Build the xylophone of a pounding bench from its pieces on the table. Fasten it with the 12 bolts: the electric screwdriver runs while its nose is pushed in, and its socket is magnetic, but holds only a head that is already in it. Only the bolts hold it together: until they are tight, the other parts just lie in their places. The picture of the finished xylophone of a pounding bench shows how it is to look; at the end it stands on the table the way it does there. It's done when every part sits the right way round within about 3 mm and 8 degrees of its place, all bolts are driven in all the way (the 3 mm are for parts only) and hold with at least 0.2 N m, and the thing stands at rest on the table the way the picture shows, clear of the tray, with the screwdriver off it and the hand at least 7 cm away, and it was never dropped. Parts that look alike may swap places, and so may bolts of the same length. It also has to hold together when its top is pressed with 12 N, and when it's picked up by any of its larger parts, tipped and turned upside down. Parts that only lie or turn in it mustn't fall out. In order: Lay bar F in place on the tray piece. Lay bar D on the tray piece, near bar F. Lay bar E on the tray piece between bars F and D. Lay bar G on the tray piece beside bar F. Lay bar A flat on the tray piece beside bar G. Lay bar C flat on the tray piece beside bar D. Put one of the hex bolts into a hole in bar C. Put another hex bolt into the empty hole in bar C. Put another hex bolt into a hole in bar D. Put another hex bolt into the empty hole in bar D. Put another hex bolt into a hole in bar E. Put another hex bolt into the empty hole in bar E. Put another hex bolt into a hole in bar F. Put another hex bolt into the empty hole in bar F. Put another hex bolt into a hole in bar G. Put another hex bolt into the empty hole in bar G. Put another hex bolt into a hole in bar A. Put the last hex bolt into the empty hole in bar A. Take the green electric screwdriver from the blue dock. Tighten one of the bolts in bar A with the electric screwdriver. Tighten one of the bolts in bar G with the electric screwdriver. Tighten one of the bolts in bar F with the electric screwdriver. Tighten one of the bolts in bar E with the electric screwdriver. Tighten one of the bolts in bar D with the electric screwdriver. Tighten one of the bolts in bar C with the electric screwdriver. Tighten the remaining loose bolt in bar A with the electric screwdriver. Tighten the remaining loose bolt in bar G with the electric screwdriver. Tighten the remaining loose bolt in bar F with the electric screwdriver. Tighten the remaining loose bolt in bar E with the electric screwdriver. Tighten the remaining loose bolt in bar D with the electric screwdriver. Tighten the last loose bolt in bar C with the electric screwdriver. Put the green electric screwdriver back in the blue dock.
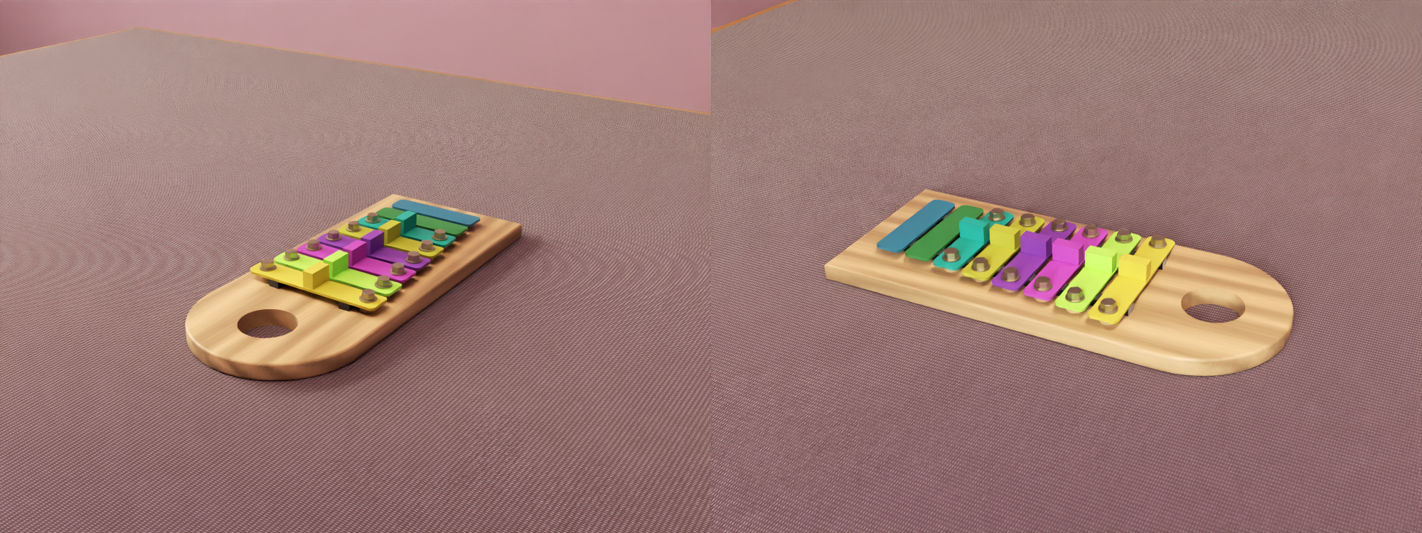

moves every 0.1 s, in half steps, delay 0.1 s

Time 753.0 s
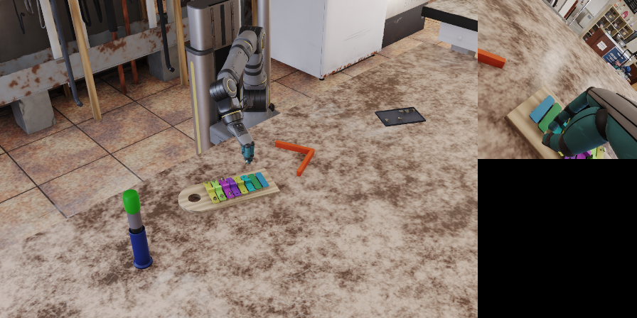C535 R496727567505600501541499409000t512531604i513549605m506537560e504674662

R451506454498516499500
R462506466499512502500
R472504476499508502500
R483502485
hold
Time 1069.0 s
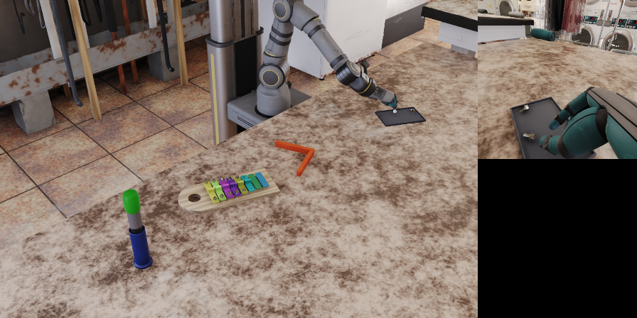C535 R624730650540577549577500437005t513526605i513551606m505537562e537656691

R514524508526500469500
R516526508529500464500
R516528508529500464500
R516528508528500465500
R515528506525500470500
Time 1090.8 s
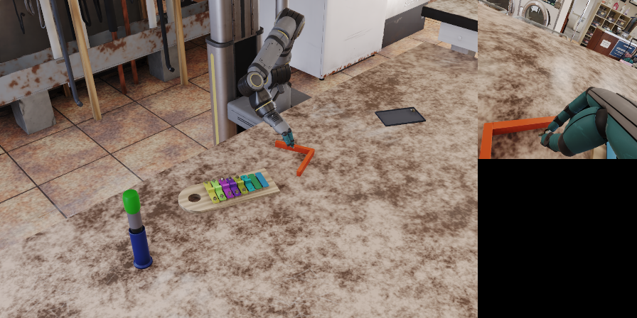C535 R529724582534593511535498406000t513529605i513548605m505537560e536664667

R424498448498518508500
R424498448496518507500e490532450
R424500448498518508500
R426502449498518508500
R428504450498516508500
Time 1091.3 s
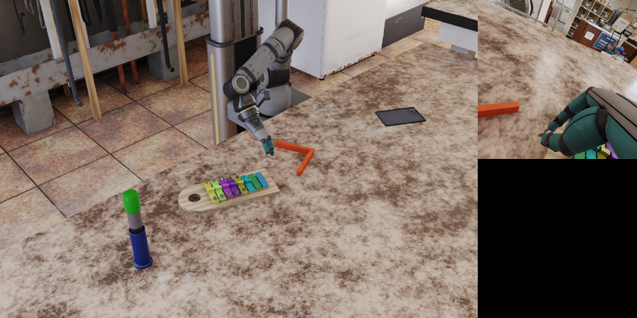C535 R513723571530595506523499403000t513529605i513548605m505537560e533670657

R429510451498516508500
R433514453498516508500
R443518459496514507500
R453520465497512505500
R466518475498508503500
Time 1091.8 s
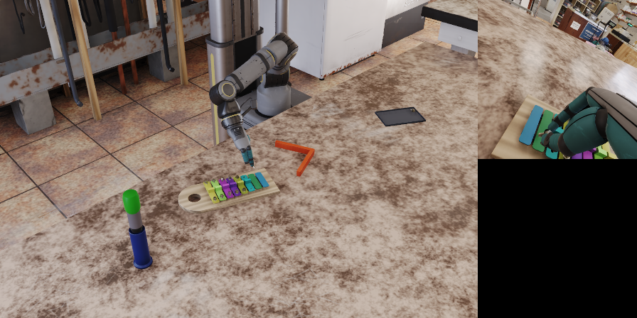C535 R501726563526597502514499401000t513529605i513548605m505537560e528676650

R475512483498506503500
R486506489499504502500
R494502494
hold
hold
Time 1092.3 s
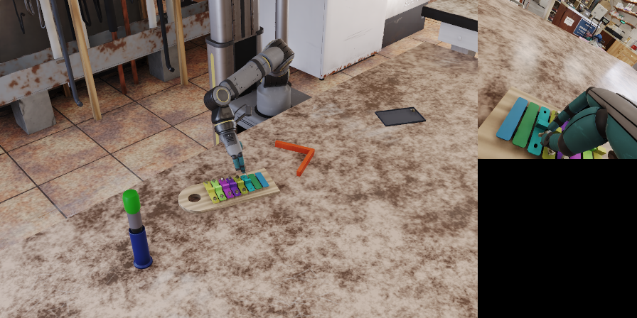C535 R495728559524597500510498400000t513529605i513548605m505537560e525680647

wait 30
R500500500
R499504502
R498508503501500503500
R499510506
R499512506502500504500
R499512506
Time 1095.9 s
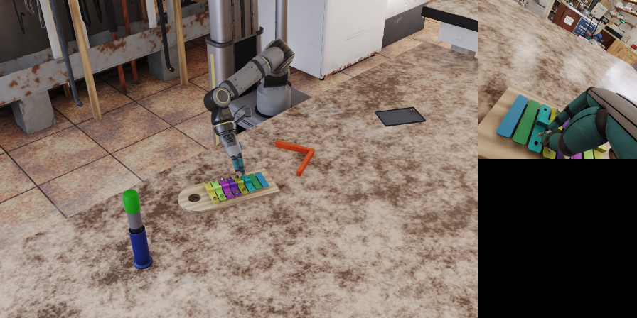C535 R495729559523597501509498400000t513529605i513548605m505537560e526680647

R497510505502500504500
R498508503
R499506502
hold
R500504500
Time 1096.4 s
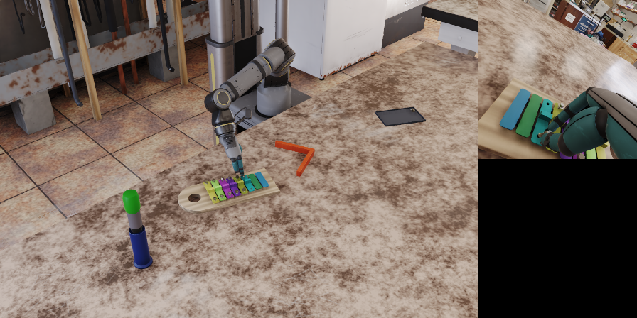C535 R495731560522598502510500400000t513529605i513548605m505537560e526680647

R497502501
hold
R498500499500500504500
R501500498498498511500
R505498499497498521500
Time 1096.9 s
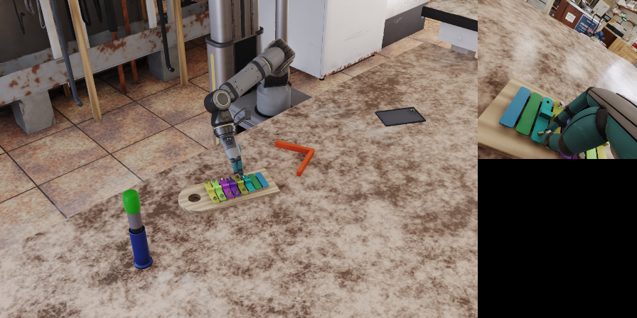C535 R494732560521598502509500400000t513529605i513548605m505537560e526680647

R509498501495500532500e546490513
R513498501495500539500
R515498502496500542500
R515498502498500543500
R515498502496500542500
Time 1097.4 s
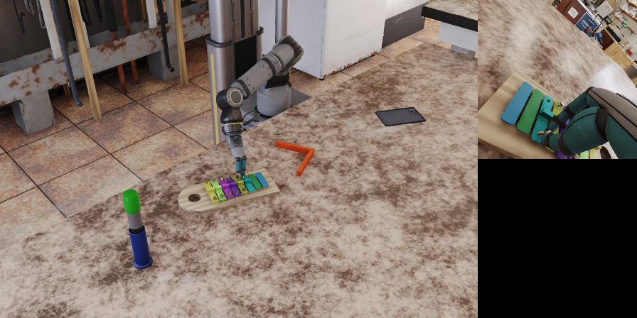C535 R495732560498600499510499401000t513529605i513548605m505537560e537677651

R515500502495500539500
R512500503496500535500
hold
hold
R503500499500500504500
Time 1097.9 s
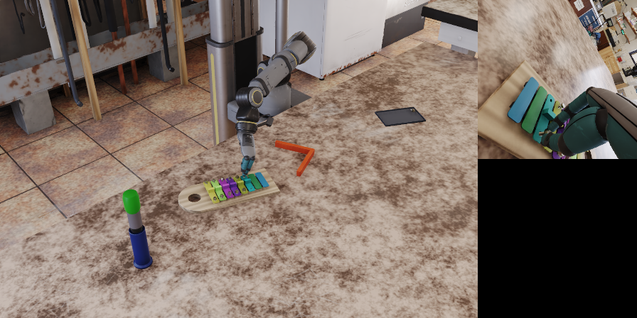C535 R497732561475597496510499401000t513529605i513548605m505537560e545677654

hold
R500500500
hold
hold
hold
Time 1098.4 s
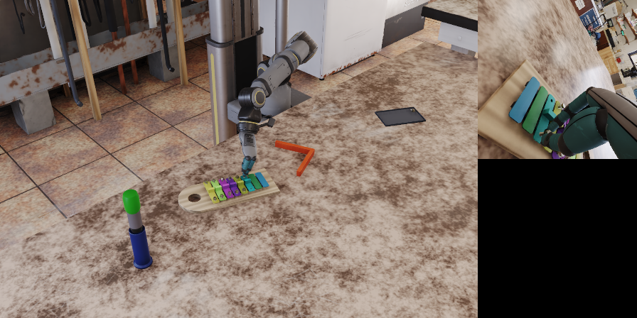C535 R497732561473596496510499401000t513529605i513548605m505537560e545677654

hold
hold
hold
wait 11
R500500500499500497500
R498502499498500492500
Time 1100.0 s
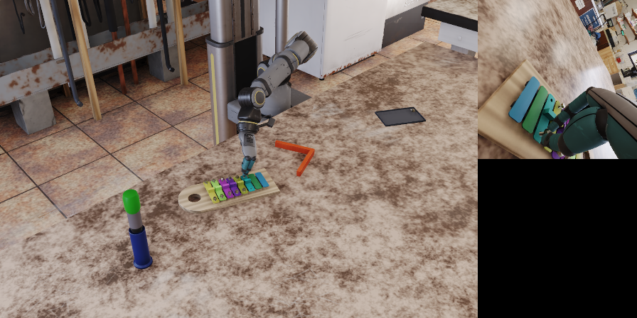C535 R497732561473596496510499401000t513529605i513548605m505537560e545677654

R497504501497500489500
R497504501497500489500
R500504500
R500504500
hold
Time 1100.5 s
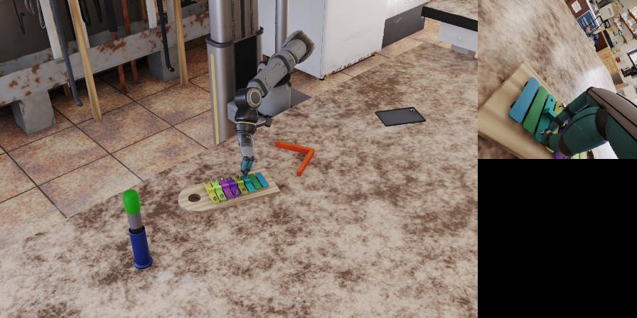C535 R497733561479598495510497401000t513529605i513548605m505537560e543676654

Ri500499500
Rt500501500
Rt500499500i500501500
Rt500498500
Rt500498500i500502500
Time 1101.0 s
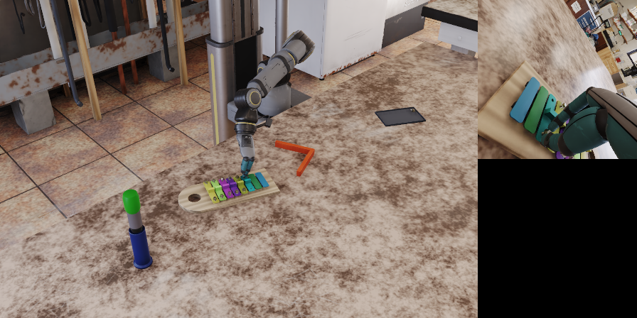C535 R497733561479598495510497401002t513528605i513548605m505537560e543676654

Rt500498500i500503500
Rm500500501
hold
Rm500500501
Rm500500501
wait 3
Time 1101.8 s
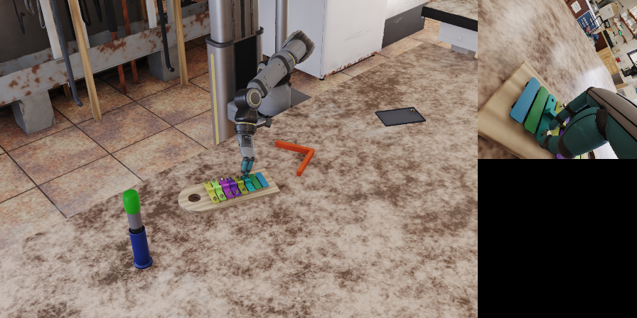C535 R497733561479598495510497401005t513527605i513551605m505537562e543676654

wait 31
R500498500
R500492500
R502486501
R509476505
R522470511
R542468523e532482533
R565470536
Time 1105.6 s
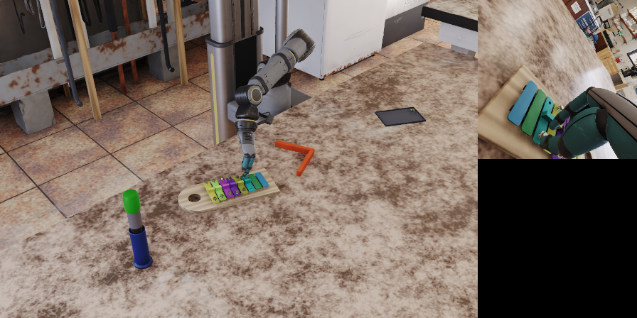C535 R498730562479598495510497401005t513527605i513551605m505537562e543675655

R589476551
R606482561
R616490567e562476591
R619492569
R621492570
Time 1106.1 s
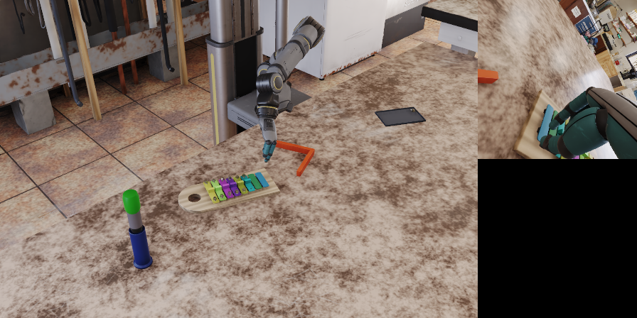C535 R518725573479598494510496401005t513527605i513551605m505537562e556668673

R620490572501498498500
R620492572502494497500e549506594
R620492572503488495500
R619496569503480490500
R619498569505472487500
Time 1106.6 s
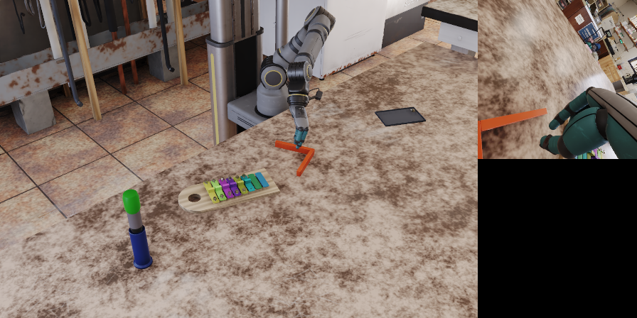C535 R542724587481598494514496401005t513527605i513551605m505537562e565668692

R619500569506466482500e484484570
R618500571509462482500
R617500570509460482500
R615500569510458480500
R616502567511458481500
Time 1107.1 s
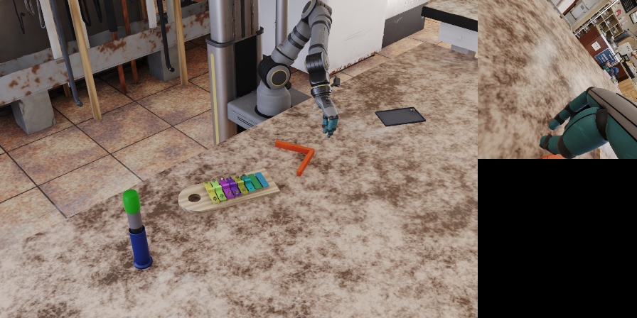C535 R567723601494600494538497407005t513527605i513551605m505537562e560665705

R618502568511460481500
R619500569513460482500
R618500568513460482500e478488506
R614500563515458483500
R605502558515458486500
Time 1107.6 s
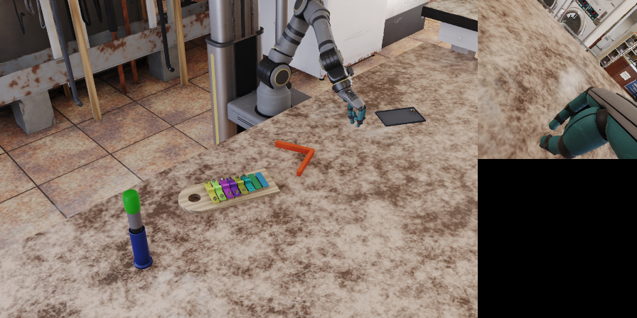C535 R591724616507600503562498422005t513527605i513551605m505537562e555662708

R595502552516456484500
R584504546518456485500
R576504541518454485500e501498452
R572504536520454486500
R568504534522454487500
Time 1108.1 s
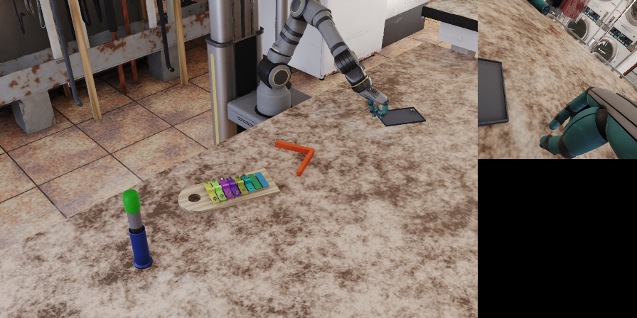C535 R609725626513598516581499441005t513527605i513551605m505537562e552660701

R568506534522454490500
R567508536522454490500
R568510534523456493500
R568512534523456493500
R568512534524456496500
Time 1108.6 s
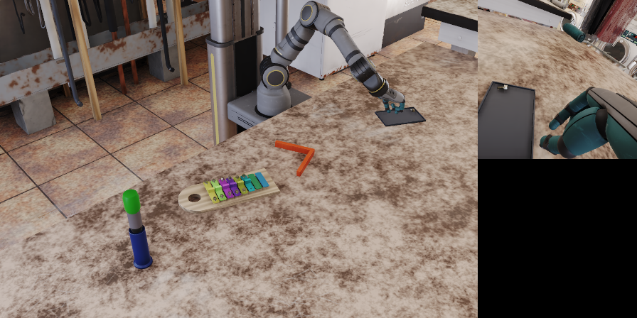C535 R623726634511593534596500470005t513527605i513551605m505537562e561665692

R570510535524454496500e557562448
R570510535524454498500
R570510535523454500500
R567512536523456500500
R562510532522460502500
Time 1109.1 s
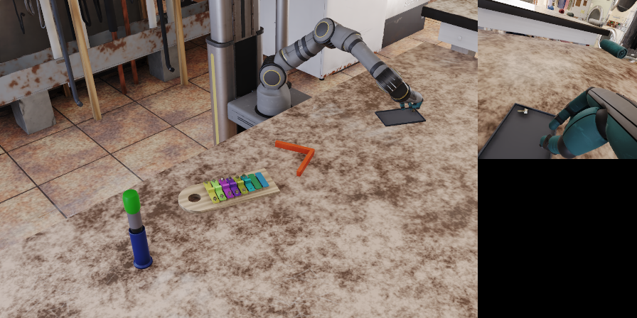C535 R637728641498586550600500502005t513527605i513551605m505537562e572678681

R553508529520466502500
R539506521515474502500
R526502515509482501500
hold
R504500505503496499500
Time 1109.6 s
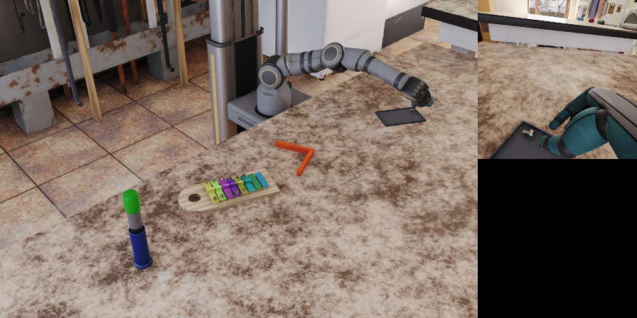C535 R647729647483579559596501526005t513527605i513551605m505537562e577695667

hold
R500498500
hold
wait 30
R499502502504500500500
R499506506511502502500
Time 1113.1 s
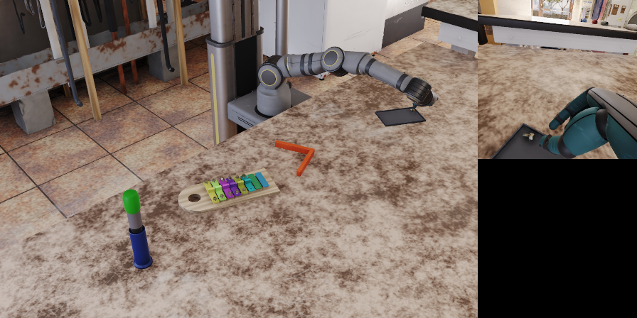C535 R648729648483579559596500527005t513527605i513551605m505537562e577696667

R499512513520502505500
R498518522532502510500
R499524529538502511500
R498528531540502510500
R498530527536502510500
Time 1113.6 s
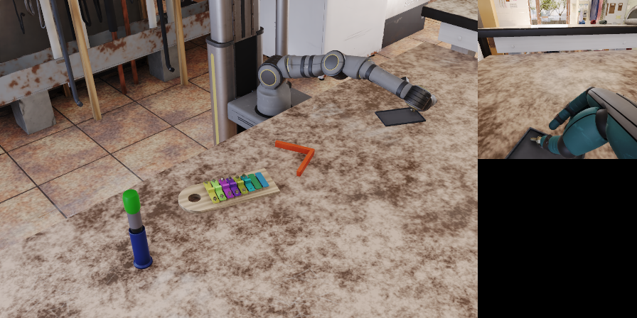C535 R648732652480566572597500526005t513527605i513551605m505537562e578700665

R499528518
R499526509514500504500
R500518504
R497512501
R496508500
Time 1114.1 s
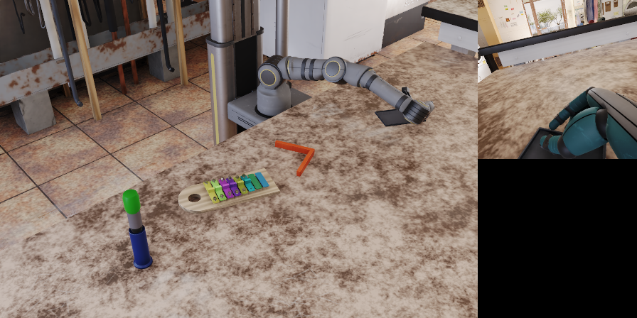C535 R648737655478555581597500526005t513527605i513551605m505537562e579704664

R492508498500506500500
R492506498500516500500
R489504498500524500500e502446539
R488500500500530500500
R488498500500528500500
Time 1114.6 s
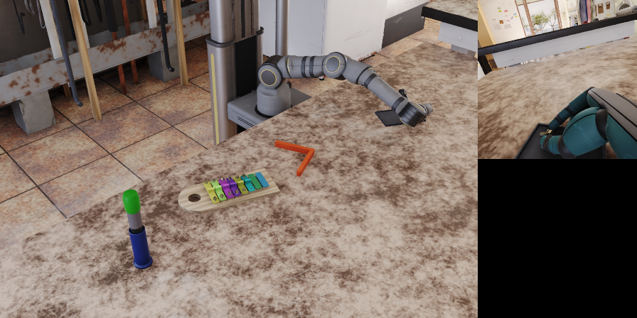C535 R647739655486554583599500517005t513527605i513551605m505537562e579696669

hold
R497498498500508496500
R499500497501502487500
R501502498501502482500
hold
